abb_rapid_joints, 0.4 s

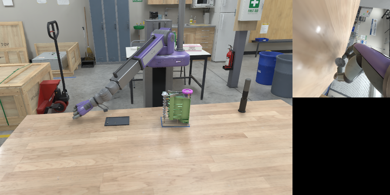R joints 44 67 206 -78 -30 24, 522 -632 26, -41 -73 -54, 87 -49 0, 11, tips 17 25 104, 17 70 105, 7 33 70, -8 29 64, -17 31 57. Torso joints 679. Base. Camera 1687 -308 659, -90 10 -42, 11 99 -1
MoveAbsJ [44.1,66.7,205.6,-78.4,-30.5,23.6], vmax, fine, tool0;
g_MoveTo 10.9;
Set_thumb [17.0,25.4,104.1];
Set_index [17.2,70.1,105.1];
Set_middle [6.7,32.6,70.0];
Set_ring [-7.8,28.8,63.7];
Set_little [-17.4,30.9,56.7];
Set_torso [678.7];
Set_base [0.0,0.0,0.0];

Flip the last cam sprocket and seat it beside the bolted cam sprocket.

MoveAbsJ [42.9,65.1,210.4,-90.2,-33.6,30.8], vmax, fine, tool0;
g_MoveTo 0.0;
Set_thumb [17.1,30.9,101.9];
Set_index [18.2,63.0,102.2];
Set_middle [6.7,32.5,69.9];
Set_ring [-8.2,29.2,63.3];
Set_little [-16.5,30.9,57.6];
